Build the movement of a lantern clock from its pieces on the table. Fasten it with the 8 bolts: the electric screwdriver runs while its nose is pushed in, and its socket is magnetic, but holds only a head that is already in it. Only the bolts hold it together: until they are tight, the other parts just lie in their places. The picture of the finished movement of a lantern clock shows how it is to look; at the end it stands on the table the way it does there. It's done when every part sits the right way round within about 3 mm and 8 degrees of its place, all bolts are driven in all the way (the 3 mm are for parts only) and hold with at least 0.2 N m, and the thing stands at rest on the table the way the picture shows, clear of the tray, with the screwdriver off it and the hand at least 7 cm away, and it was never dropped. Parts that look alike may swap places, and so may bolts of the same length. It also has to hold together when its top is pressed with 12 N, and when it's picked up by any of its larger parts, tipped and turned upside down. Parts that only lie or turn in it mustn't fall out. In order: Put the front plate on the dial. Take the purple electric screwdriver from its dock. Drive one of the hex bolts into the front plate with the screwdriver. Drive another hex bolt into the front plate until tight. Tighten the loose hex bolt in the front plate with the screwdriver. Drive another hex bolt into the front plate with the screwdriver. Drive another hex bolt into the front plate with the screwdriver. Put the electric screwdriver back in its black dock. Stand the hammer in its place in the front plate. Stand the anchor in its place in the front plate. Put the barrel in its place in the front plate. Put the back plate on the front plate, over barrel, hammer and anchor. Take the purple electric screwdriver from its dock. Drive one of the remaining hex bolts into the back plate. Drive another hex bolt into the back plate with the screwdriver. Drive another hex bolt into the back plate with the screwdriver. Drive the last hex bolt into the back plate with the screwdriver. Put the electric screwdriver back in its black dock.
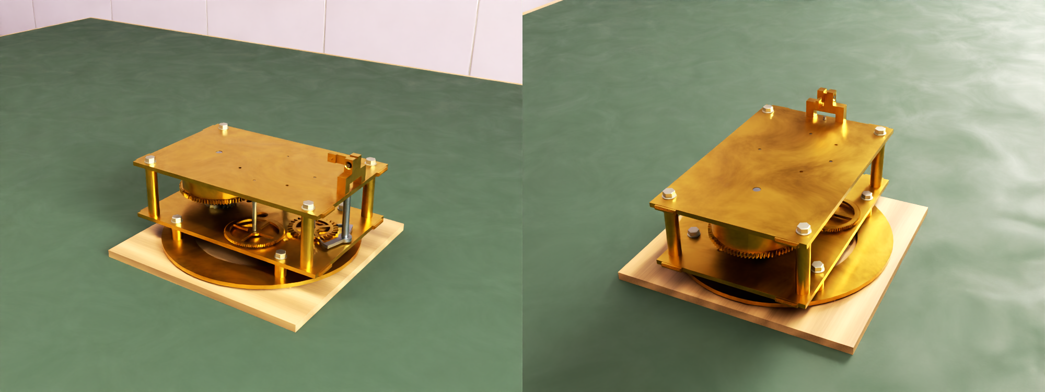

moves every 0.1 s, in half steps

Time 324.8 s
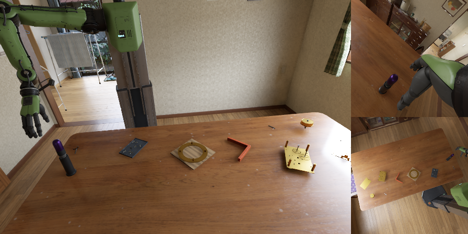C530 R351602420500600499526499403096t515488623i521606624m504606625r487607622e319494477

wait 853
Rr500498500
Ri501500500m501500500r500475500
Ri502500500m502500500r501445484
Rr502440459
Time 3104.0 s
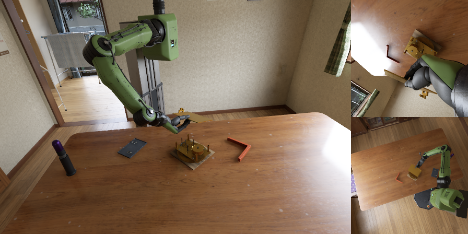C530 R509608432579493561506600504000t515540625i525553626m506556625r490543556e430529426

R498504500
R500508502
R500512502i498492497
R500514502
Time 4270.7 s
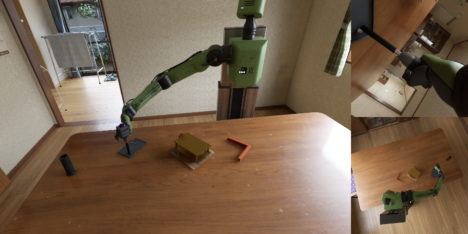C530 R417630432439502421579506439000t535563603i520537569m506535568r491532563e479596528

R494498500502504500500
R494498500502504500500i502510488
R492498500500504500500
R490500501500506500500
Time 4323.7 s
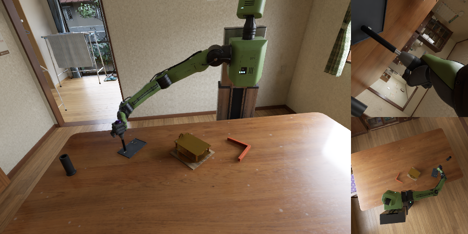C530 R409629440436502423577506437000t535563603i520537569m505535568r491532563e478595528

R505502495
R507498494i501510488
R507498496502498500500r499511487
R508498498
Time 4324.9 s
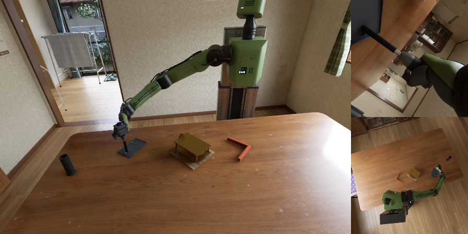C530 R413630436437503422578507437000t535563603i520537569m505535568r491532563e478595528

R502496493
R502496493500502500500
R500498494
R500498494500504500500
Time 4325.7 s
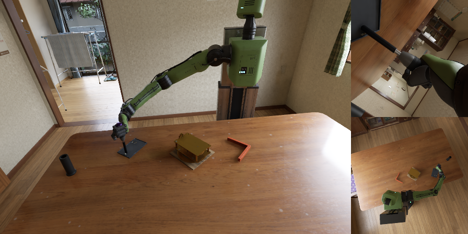C530 R412630435434503425575506435000t535563603i520537569m505535568r491532563e478596528

R492498500500504500500
R491496498500506500500
R493496498500506500500
R496498499502504500500
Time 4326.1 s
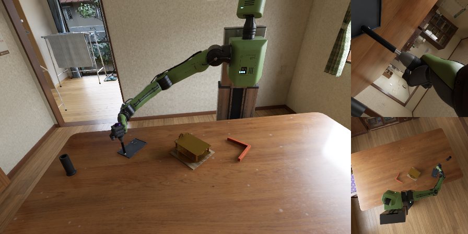C530 R410630435432502427573506432000t535563603i520537569m505535568r491532563e479596527

R496498501
R498490500
R502482500500496500500
R504476493
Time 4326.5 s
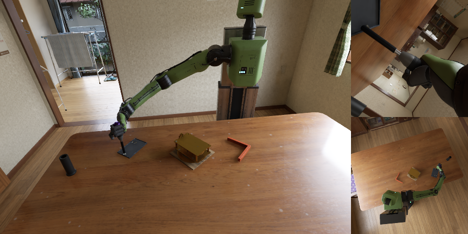C530 R409627434432502426574506433000t535563603i520537569m505535568r491532563e478595527

R505476486
R505480486
R505486488
hold
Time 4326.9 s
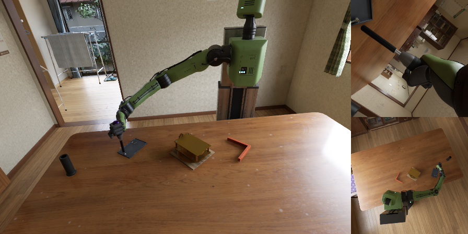C530 R410624431432502426574507433000t535563603i520537569m505535568r491532563e477594527

hold
hold
hold
hold
hold
Rr500511487
hold
hold
hold
Rr499511487
hold
hold
hold
hold
hold
hold
hold
Rr498511487
hold
hold
hold
hold
hold
hold
Rr499511487
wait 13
Rr500511487
hold
hold
hold
hold
Rr499511487
hold
hold
hold
hold
hold
hold
Rr498511487
hold
hold
hold
hold
hold
hold
hold
hold
Rr499511487
hold
hold
hold
hold
hold
hold
hold
hold
hold
hold
Rr500511487
hold
hold
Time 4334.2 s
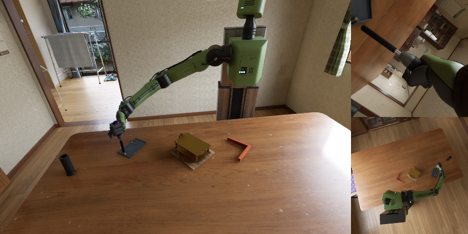C530 R410624432432502426574506433000t535563603i520537569m505535568r491532563e477594527

hold
hold
hold
Rr499511487
hold
hold
hold
hold
hold
Rr498511487
hold
hold
hold
hold
hold
hold
hold
hold
hold
hold
Rr499511488
hold
hold
hold
Rm501512491
hold
hold
hold
Rm500512491r499511487
hold
Rm499512491
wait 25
R500490500
R500474500e500476500
R502458501e500460500
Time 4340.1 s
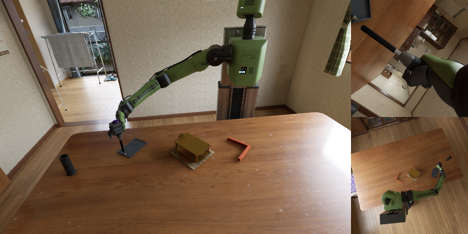C530 R410622431432502426574506433000t535563603i520537569m505535568r491532563e477592527

R504454501
R505464503
R502480501
hold
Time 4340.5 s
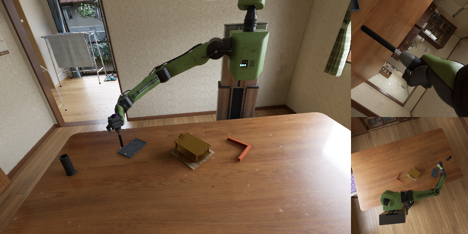C530 R410615432432502426574507433000t535563603i520537569m505535568r491532563e477584527

hold
R500496500
hold
hold
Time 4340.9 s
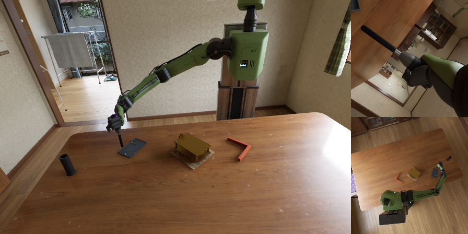C530 R410615432432502426574506433000t535563603i520537569m505535568r491532563e477584527

hold
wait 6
R502498500502500500500
R502500501502500501500m500512491r500511487
R501504504506500507500
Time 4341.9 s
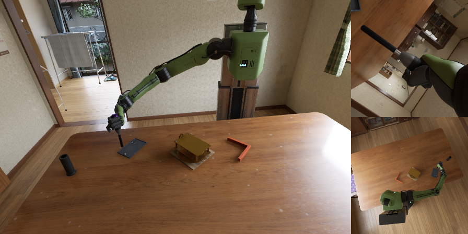C530 R410615432432502426574508433000t535563603i520537569m505535568r491532563e477584527

R501508506507500513500
R503510505511500518500r499511487
R504514507514500523500
R504516509518498529500
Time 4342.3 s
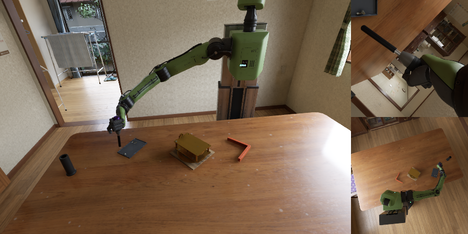C530 R410618433432498426571524434000t535563603i520537569m506535568r491532563e477583529

R503520512519498532500
R503522514519498532500
R503522514519498532500
R505520513521496532500
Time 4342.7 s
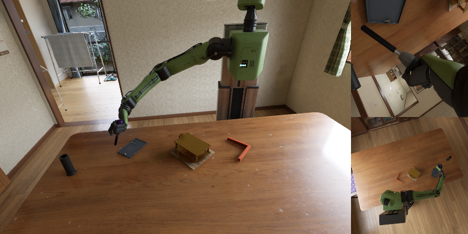C530 R411622436435491425563549440000t535563603i520537569m506536568r491532563e477582531

R505518513521496532500
R503518512520496530500
R503518512520498530500
R503518514521496532500r498511487
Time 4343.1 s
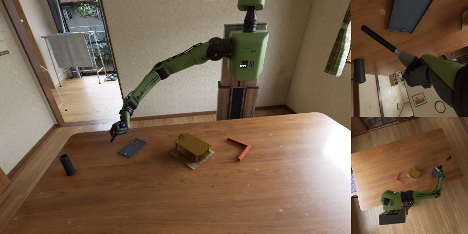C530 R412626438439487422550570450000t535563603i520537569m506536568r491532563e477581533

R504518515521496532500
R504520515522496529500i502509488
R505520513522496529500
R505518513522494529500
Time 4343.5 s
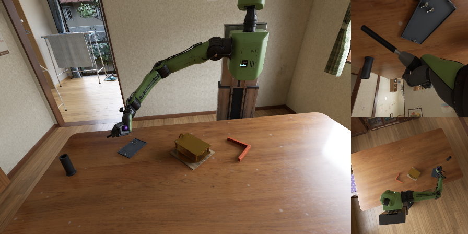C530 R413630441445486418534586463000t535563603i520537569m506535568r491532563e477580535

R503518514520494528500
R502514514519494524500r499511487
R503510512515496519500
R502506508512496515500
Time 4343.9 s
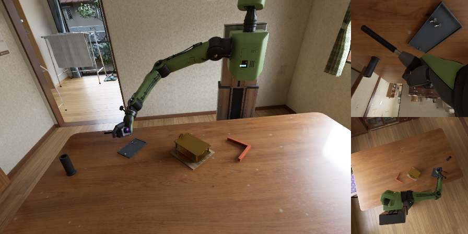C530 R413633443450487414520595474000t535563603i520537569m506535568r491532563e477579536

R503504505509498510500
R502502501506500507500
Ri501510488
hold
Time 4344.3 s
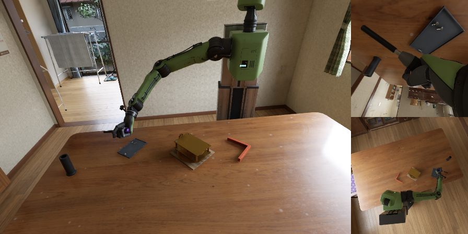C530 R414634443451487414516596477000t535563603i520537569m506536568r491532563e477579537

hold
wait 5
B497500501
R505496497500498500500 B488500506
R514492490 B475500514
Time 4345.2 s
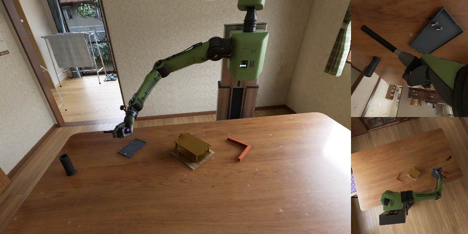C530 R414634443452487413516596477000t535563603i520537569m506536568r491532563e477579538

R527488485500496502500 B461499522
R533486483499494502500 B449499527
R530486482 B441498530
R524490488498496500500i501510488 B437498533
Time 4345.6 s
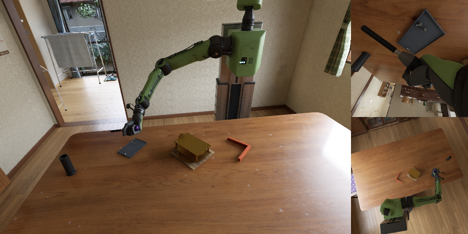C530 R430633446462486409517596478000t535563603i520537569m506536568r491532563e479579548

R518492491 B438498533
R509498496 B442498530
R498500500502500500500 B448499527
R487502505 B459499521
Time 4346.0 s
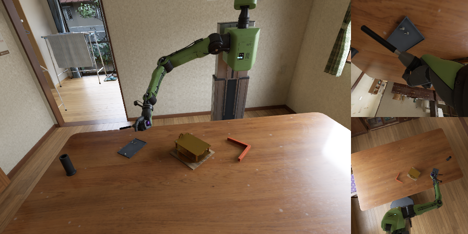C530 R443632454471485405520596479000t535563603i520537569m506536568r491532563e481579561

R478506510504502499500 B472499515
R474506511504504499500 B487500508
R472508511504506501500 B501500506
R487504505 B513500517
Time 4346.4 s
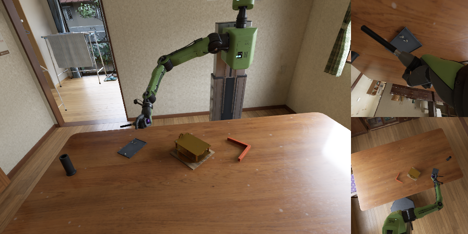C530 R441633459472486405520596480000t535563603i520537569m506536568r491532563e481579565

R519494487500498500500 B523500534
R554484468498492500500 B532501550
R569482464499490502500 B539502562
R567480470497490503500 B545503571
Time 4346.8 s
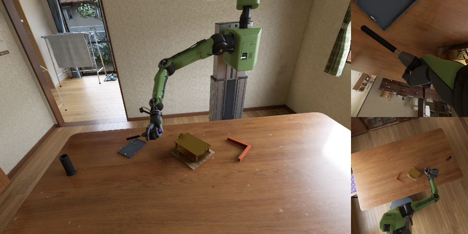C530 R468631424488485402523596482000t535563603i520537569m506536568r491532563e485579537

R553484482498492500500 B549503574
R537486492498494499500 B550503575
R518494499r500511487 B548503573
R505496503 B544503568
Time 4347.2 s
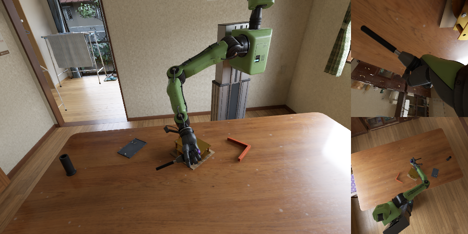C530 R516629377513482403527595486000t535563603i520537569m506536568r491532563e501579493

R487500505502502501500 B538502558
R469504506502504501500r499511487 B530502545
R450510505504508501500 B520501531
R435514504504510501500 B510501515
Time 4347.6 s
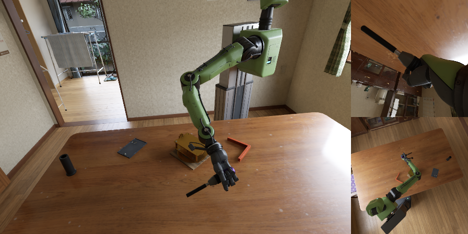C530 R542631353524484404528596491000t535563603i520537569m506536568r491532563e516579466

R419516506507510502500 B503501498
R407516509507510502500 B500501481
R400518511506512500500 B500501464
R401520515504512501500 B500501450
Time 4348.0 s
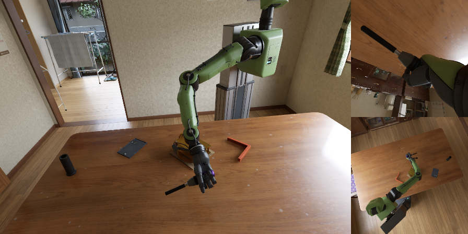C530 R516635358512488402527596491000t535563603i520537569m506536568r491532563e513579470

R405518522504512501500m500511491 B500501439
R416512528504510499500 B500501431
R434508531502508500500 B500501427
R459504525r498511488 B500501427
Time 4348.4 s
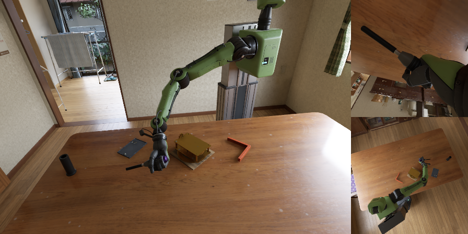C530 R466638389486490401525596487000t535563603i520537569m506535568r491532563e502581492

B500501431
R509496494 B500501440
R529492478500498502500 B500501452
R550488460500496502500 B500501466
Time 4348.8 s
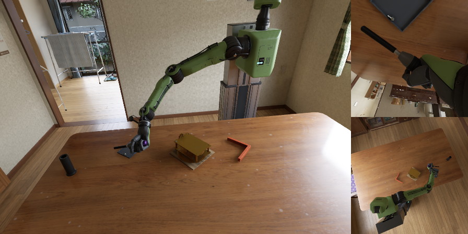C530 R442638418469489405521596482000t535563603i520537569m506535568r491532563e496581513

R565484448500494502500 B501501482
R574482444499492502500r499512489
R570482451499490502500
R550486469
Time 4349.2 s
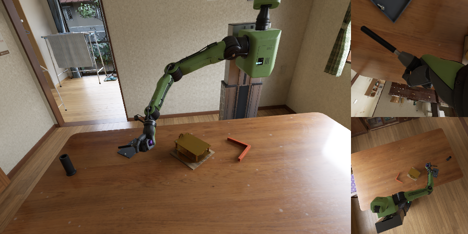C530 R452635412472488405520596481000t535563603i520537569m506535568r491532563e495579516

R528490487500496500500
R512496497
R506496499
hold
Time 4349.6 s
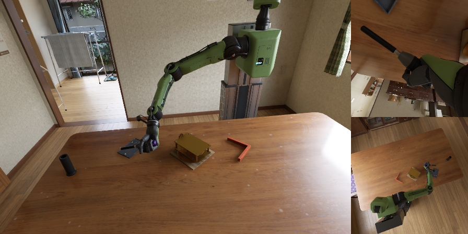C530 R456634410473487405521596481000t535563603i520537569m506535568r491532563e495579516

hold
R500498502
Rm499512491
R502498500r499512489 B500500500
hold
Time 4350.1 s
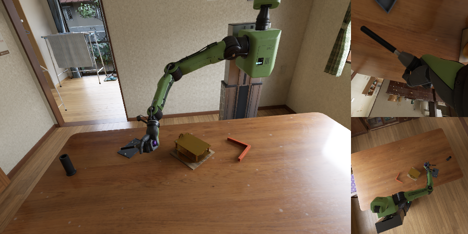C530 R456634410473487405521596481000t535563603i520537569m505536568r491532563e495579516

hold
hold
hold
Rm500512491
hold
hold
hold
hold
Rr499512490
Rm501512491
hold
hold
Rm500511491
Ri501509488r499511489
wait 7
Rm499511490
hold
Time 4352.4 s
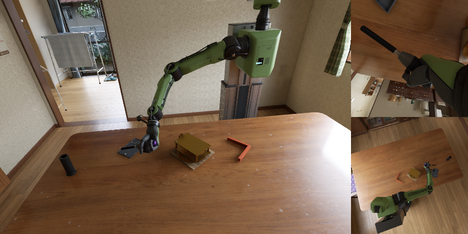C530 R456634410473487405521596481000t535563603i520537569m505536568r491532563e495579516

hold
hold
hold
Rr499511488
hold
Rm500511491
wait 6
Rm501511491
Ri502509487
hold
R500500502
R503506503502502500500r499512489
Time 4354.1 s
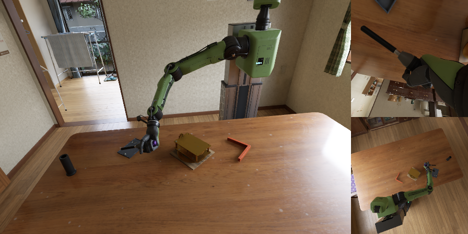C530 R456634410473487405521596481000t535563603i520537569m506535568r491532563e495579516

R504518507502504500500
R505534513500506500500
R506546517498508500500m499512491
R506546517498510500500
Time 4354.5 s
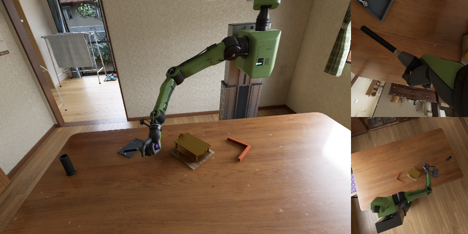C530 R457642413469486406520596479000t535563603i520537569m506536568r491532563e497586518

R508540515500508500500i501509488
R505528511502506501500
R504516509502504501500
hold
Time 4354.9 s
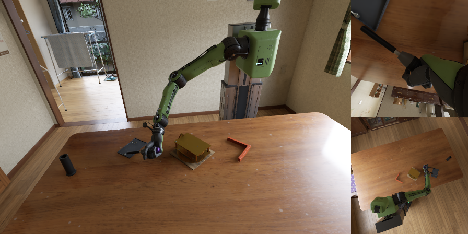C530 R457648415465486407519596479000t535563603i520537569m505536568r491532563e500592519

R502500501
hold
hold
Rr499512490
hold
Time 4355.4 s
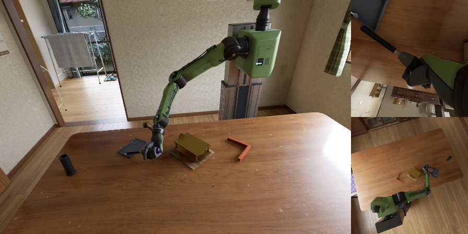C530 R457648415465486407519596479000t535563603i520537569m505536568r491532563e500592519

hold
hold
hold
Rm500511491
Rr499511489
Ri501509487
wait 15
Rm501511490
hold
hold
hold
Rr498511489
Rm500511491
hold
hold
hold
Rm499511491r499511489
hold
hold
hold
hold
Ri501509488
hold
Rm500512491r500511489
hold
hold
hold
hold
hold
hold
hold
hold
Rr499511489
hold
hold
hold
Rm501511491
hold
hold
hold
hold
hold
Rm500511491
hold
Rm499511491
Rr498511489
hold
hold
hold
hold
Rr499511489
hold
hold
hold
hold
Rr500511489
hold
hold
hold
Rm501511491
hold
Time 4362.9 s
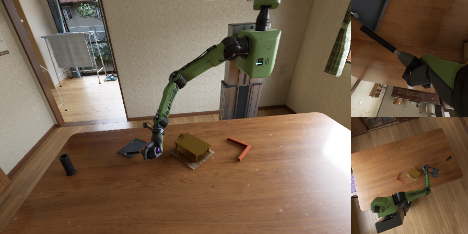C530 R457648415465486407519596479000t535563603i520537569m506536568r491532563e500592519

hold
hold
hold
Rr499511489
Rm500511491
hold
Rm499511491
hold
hold
hold
hold
Rr498511489
hold
hold
Ri502509488
hold
Rr499511489
hold
hold
hold
Rm501511491
hold
Ri501509488r500511489
hold
hold
hold
Rm499511491
hold
Rr499511489
hold
hold
hold
hold
hold
hold
hold
Rr498511489
hold
hold
Rm500511491
hold
Rr499511489
hold
hold
hold
hold
hold
hold
Ri501509488r500511489
Rm501511491
hold
hold
hold
hold
hold
Rm499511491r499511489
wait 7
Rr498511489
hold
hold
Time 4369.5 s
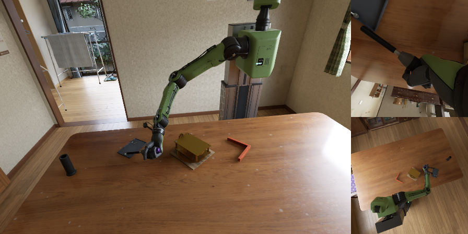C530 R457648415465486407519596479000t535563603i520537569m506535568r491532563e500592519

hold
hold
hold
Rr499511489
hold
hold
hold
Rm501511490
Rr500511489
hold
hold
hold
hold
Rm500511491
hold
hold
Rm499512491r499511489
hold
hold
hold
hold
hold
Rr498511489
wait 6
Rr499512489
Rm500511491
hold
R501496498500504500500
R500492494500508498500r500512489
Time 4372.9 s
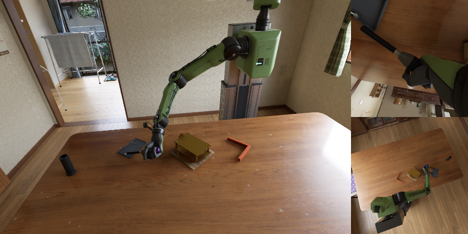C530 R457648414464486408519596478000t535563603i520537569m505536568r491532563e500593519

R497488486500514498500
R491486482500518498500
R488484478497526495500
R485482475496530491500
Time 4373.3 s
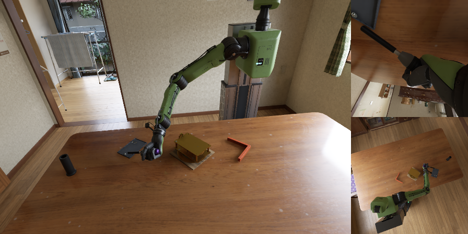C530 R455646411452486413518595474000t535563603i520537569m505536568r491532563e502595516

R487482474495534489500
R490484478495534489500
R491484482495534487500r499511489
R491486488494534485500m501511491
